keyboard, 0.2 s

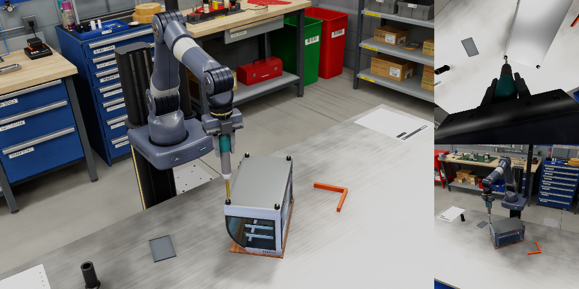R -37 690 1162, 0 100 -1, 95 1 31, 35. Base. Camera 1088, -4 50 87, 100 9 0

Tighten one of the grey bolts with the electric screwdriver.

> a1 f1 w1 x34
